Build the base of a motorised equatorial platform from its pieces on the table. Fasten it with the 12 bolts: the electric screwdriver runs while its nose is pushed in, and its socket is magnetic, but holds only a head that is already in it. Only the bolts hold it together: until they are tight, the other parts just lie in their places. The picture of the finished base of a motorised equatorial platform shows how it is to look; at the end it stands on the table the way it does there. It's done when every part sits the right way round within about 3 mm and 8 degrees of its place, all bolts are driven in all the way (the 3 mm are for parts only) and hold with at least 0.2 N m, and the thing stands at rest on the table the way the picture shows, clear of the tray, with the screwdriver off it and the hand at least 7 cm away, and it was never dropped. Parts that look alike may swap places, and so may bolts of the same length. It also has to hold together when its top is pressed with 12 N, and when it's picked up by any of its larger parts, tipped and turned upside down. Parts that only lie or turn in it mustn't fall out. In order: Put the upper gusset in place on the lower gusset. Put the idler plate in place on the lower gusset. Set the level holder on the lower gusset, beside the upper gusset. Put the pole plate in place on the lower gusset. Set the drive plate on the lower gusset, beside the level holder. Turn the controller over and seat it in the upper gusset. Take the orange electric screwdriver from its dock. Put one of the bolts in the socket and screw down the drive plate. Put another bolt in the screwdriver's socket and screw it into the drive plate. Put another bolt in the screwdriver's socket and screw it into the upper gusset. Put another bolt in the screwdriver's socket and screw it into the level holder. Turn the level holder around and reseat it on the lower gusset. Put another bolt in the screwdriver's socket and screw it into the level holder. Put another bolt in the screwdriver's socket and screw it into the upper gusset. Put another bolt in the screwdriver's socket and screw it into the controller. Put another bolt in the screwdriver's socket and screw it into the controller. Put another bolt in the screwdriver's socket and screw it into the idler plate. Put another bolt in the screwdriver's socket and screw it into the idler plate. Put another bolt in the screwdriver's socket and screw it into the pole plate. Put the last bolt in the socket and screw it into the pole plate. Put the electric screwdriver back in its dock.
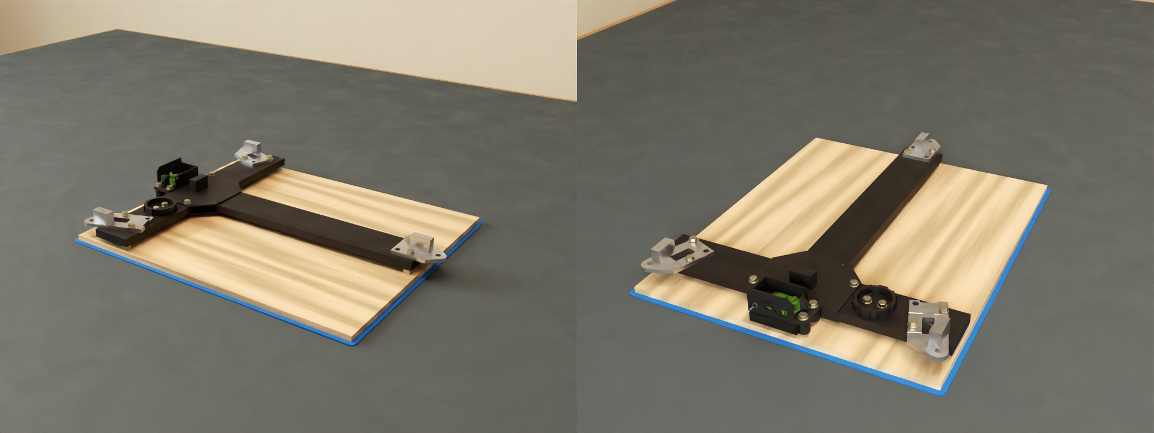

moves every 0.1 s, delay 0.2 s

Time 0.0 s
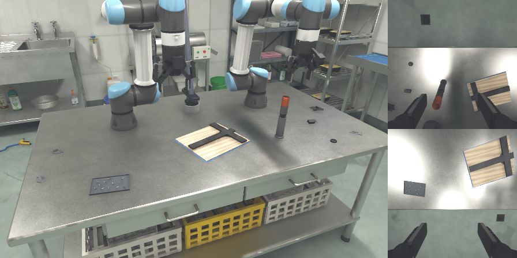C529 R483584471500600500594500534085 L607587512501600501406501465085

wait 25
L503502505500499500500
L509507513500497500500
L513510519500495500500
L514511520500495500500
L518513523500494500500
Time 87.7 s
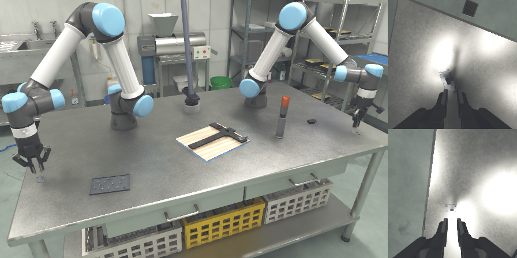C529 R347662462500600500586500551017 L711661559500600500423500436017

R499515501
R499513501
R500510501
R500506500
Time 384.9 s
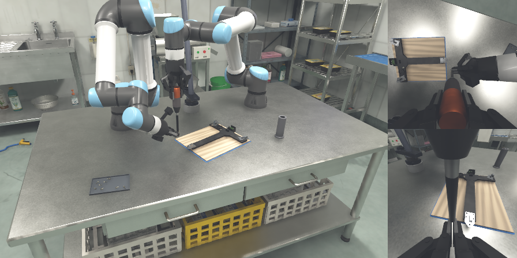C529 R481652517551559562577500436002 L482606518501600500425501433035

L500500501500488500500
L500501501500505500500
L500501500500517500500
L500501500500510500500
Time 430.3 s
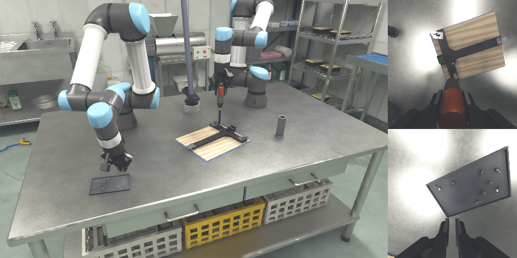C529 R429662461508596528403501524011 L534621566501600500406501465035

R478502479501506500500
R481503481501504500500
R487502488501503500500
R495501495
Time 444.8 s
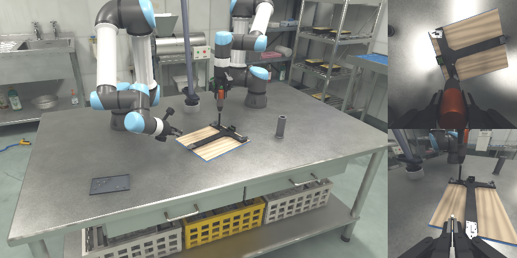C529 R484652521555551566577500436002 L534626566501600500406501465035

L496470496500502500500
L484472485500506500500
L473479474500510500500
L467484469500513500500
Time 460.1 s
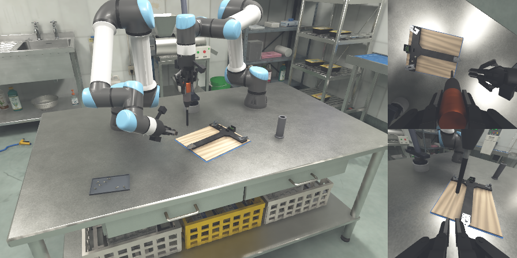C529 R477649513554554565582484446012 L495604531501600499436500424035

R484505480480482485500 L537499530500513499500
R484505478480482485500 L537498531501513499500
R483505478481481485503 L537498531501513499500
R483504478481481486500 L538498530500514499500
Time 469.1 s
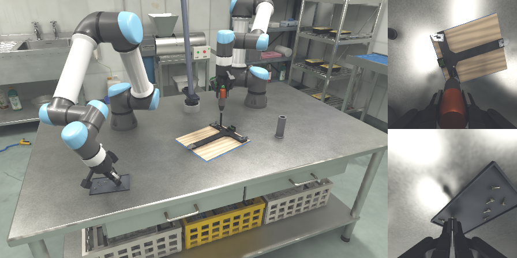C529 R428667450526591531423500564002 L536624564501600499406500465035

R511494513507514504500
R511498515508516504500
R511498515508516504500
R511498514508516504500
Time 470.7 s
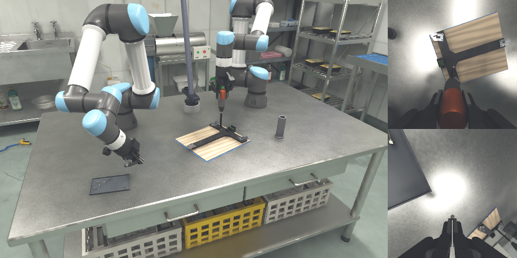C529 R446659473536583542506452588002 L536625564501600499406500465035

R511498514509514506500
R511498514509514506500
R511498514510514506500 L500504500
R511498514510514506500
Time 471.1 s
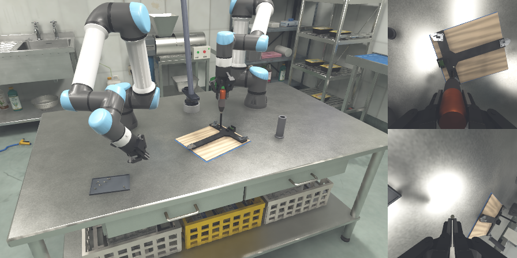C529 R451658480539580545530443577002 L536626564501600499406500465035

R511498514510514507500
R511498514510514507500
R511498514510513507500
R510498514510513507500 L501504501
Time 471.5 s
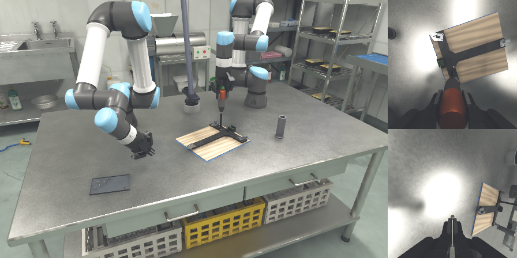C529 R456658486541578548548437561002 L536626564501600499406500465035

R510498514510513507500
R511498514510513507500
R511498514510513507500 L500504500
R510498513510513507500
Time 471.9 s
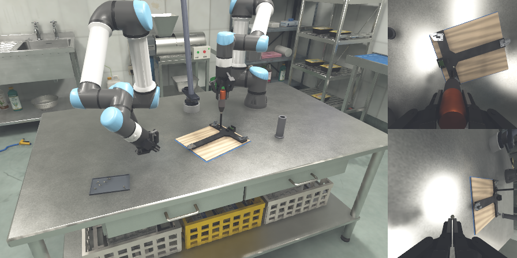C529 R460657492542575551566436539002 L536626564500600499406500465035

R511498513510513508500
R511498514511512508500
R511498514511512508500
R510498514511513508500
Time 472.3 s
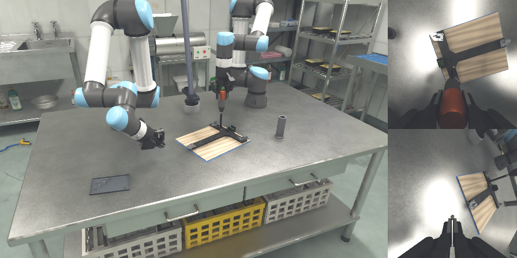C529 R466656499545572554580441512002 L536626564501600499406500465035

R510498514510512508500
R511498513510512508500
R511498514511512508500
R510498514511512508500
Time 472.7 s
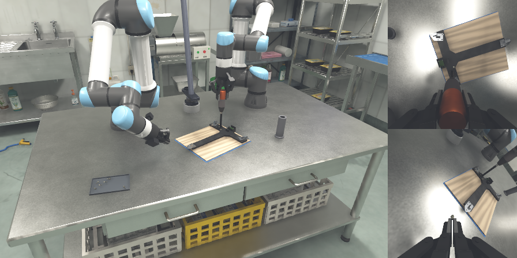C529 R471655505546568557587452487002 L536626564501600499406500465035

R510498513511511508500
R511498513511511509500
R511498514511511509500
R510498514511511509500
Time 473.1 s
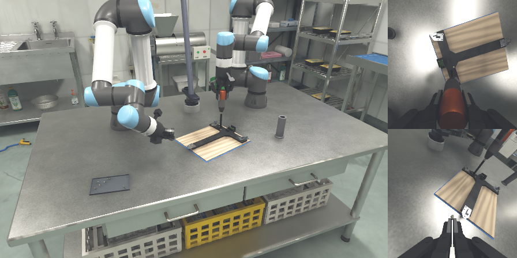C529 R476654511548565559588468464002 L536626564501600499407500464035

R510498513511511508500
R509498512510510507500
R508498510509509507500
R506499508506507505500
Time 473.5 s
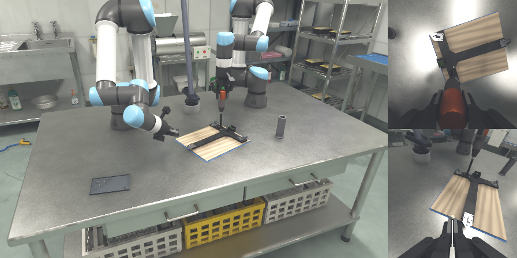C529 R481653518550561562583487446002 L536626564501600499406500465035

R504499505504504503500
R502500502502502502500
R501500501501501501500
hold
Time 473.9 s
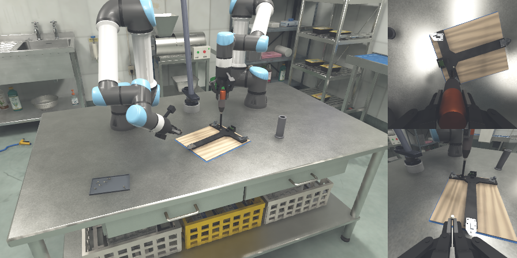C529 R483652521551559562577500437002 L536626564501600499406500465035

hold
hold
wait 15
L500501500
L501496500
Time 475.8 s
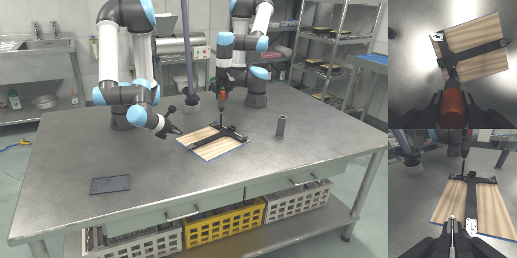C529 R484652521551559562577501436002 L536626564501600499406500465035

L501488500
L500478500
L495472496500502499500
L485474488500506500500
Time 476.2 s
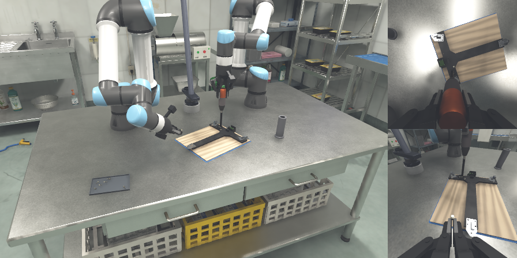C529 R484652521551559562577501436002 L536624564500600499406500465035

L475479481500509500500
L470485476500510500500
L469489474500512500500
L468490473500512501500
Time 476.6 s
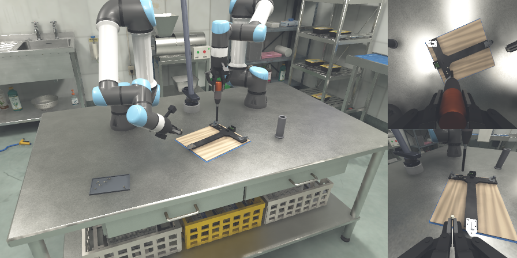C529 R484652521551559562577501436002 L530613559501600499404501472035

L467488472500512501500
L468488472500512501500
L467488473500512501500
L467487472500512500500
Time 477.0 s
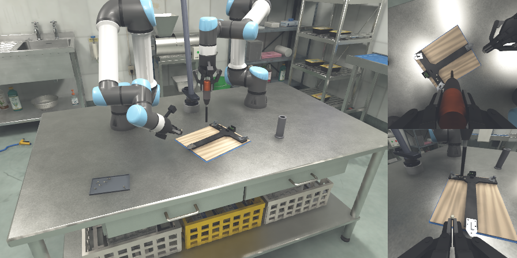C529 R484652521551559562577501436002 L514608545501600499400501493035

L466486471500512500500
L465487471500512501500
L467489473499511501500
L471489476499510501500
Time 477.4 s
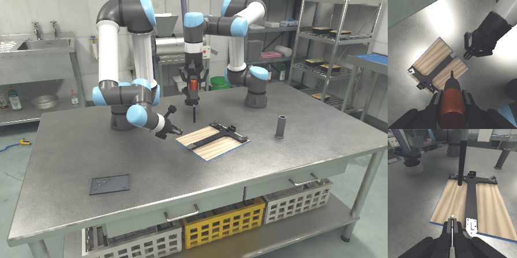C529 R484652521551559562577501436002 L501603534501600500400501509035

L479492483500508501500
L486498490500505500500
L492501495500503500500
hold
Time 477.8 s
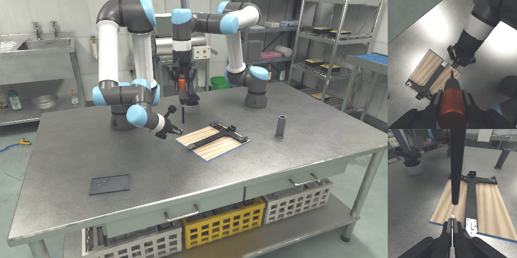C529 R484652521551559562577501436002 L487599524500600500403500525035

L500500500
hold
hold
hold
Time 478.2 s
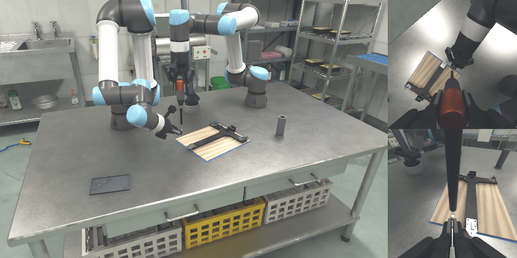C529 R484652521551559562577501436002 L486600523500600500404500527035

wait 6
L500503500
L499508500
L499512500
L500512500
L500509500
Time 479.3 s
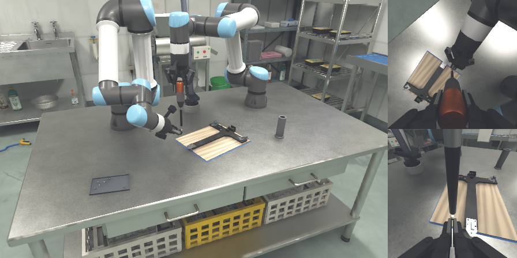C529 R484652521551559562577501436002 L486602523500600500404500527035

R500499500 L500504500
L500501500
hold
hold
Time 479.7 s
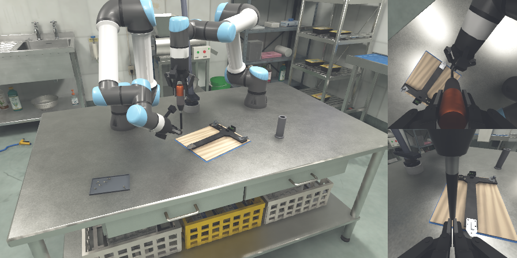C529 R484652521551559562577501436002 L486606523500600500404500527035

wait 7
L500500500500494500500
L500500500500477500500
L500500500500462500500
L500500500500456500500
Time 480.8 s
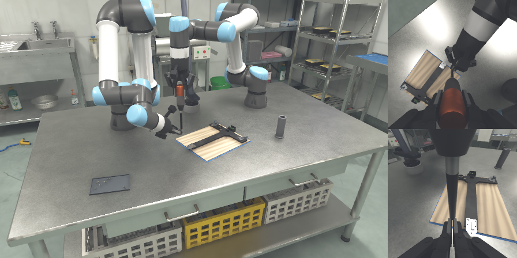C529 R484652521551559562577501436002 L486606523500600500402500518035

L500499500499458500500
L500499500499474500500
L500499500500493500500
L500500499500509500500
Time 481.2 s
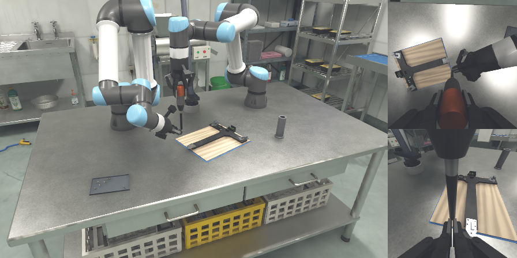C529 R484652521551559562577501436002 L486606523501600499409501458035

L500500500500517500500
L500499500500506500500
L500499500500492500500
L500499500500494500500
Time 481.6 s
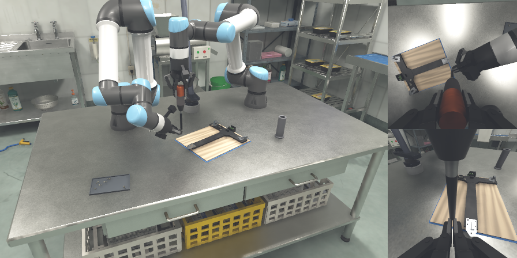C529 R484652521551559562577501436002 L486606523501600500405501469035

L500499500500502500500
hold
hold
hold
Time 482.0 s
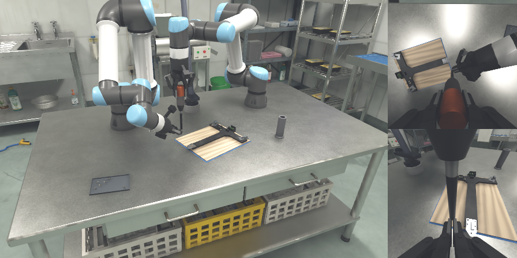C529 R484652521551559562577501436002 L486606523501600500406501465035

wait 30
R500501500500500500514
R500501500500500500509
L500499500
hold
hold
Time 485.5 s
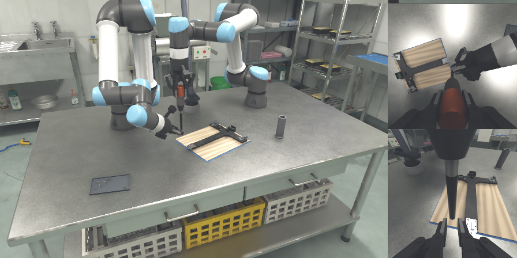C529 R484652521551559562577501436018 L486606523501600500406501465035

hold
R498497497 L501496500
R494493492 L503491501
R488492486497497498496 L511489504
R482493482492493494500 L523493509
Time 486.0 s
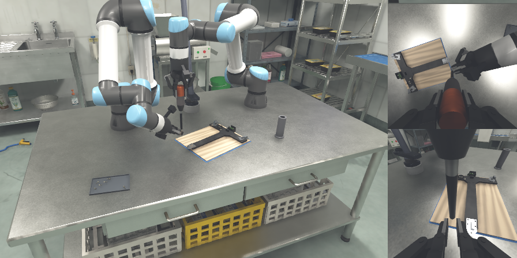C529 R483652521551559562577501436015 L486606523501600500406501465035

R479497479487490490500 L533497514
R477504479483486487497 L538499517
R477507479480483486500 L541498517
R477506479479483486500 L543498518
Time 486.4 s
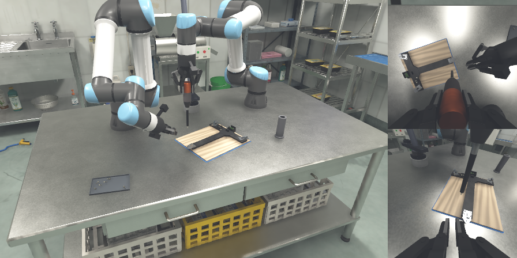C529 R476649513551562560582487444011 L495603527500600500406500465035

R476505477478482486494 L544498518
R475506477478482487500 L543499517
R474506477478481487500 L544498515
R474505477479481488500 L544498514
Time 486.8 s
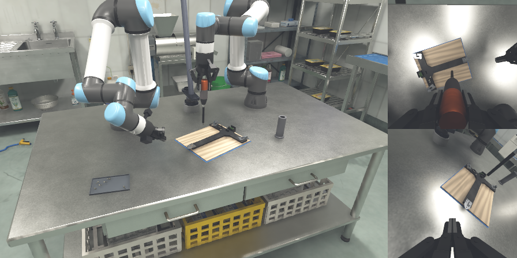C529 R465652504551568553586455475000 L514603535500600499406500465035

R474505478479480489500 L543499515500500499500
R474506477478480490500 L544500517
R475507477479480491500 L542500517
R475507478479479492500 L539500516
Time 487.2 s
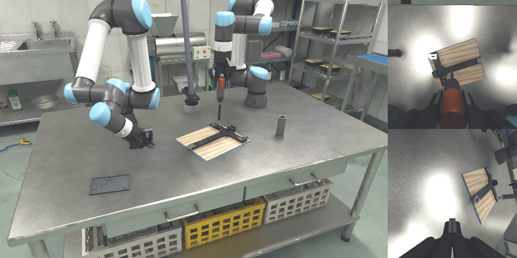C529 R453654493551574544576438518000 L534603541500600499406500465035

R475507477479478493500 L531505513
R475507476479478493500 L517514507
R474507477480478494500 L506520501
R474507479480477495500 L501520499
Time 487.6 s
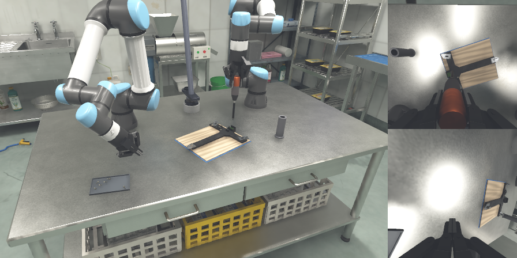C529 R443657484549579536558439554000 L549603548500600499406500465035

R475506479480477495500 L499519500
R476505477480477496500 L500519500
R476505476481476497500 L501517500
R476505476481475498500 L500514500
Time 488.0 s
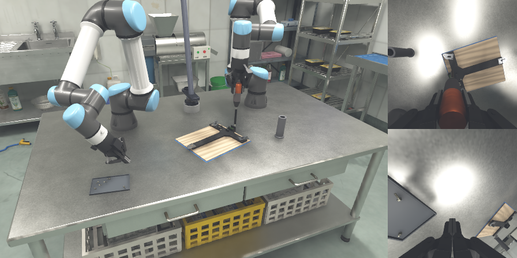C529 R430660473545585526523460589000 L552613549501600500406501465035

R477505478482477499500 L500509500
R480504482485480499500 L500504501
R484503486488485499500
R489503489491489500500
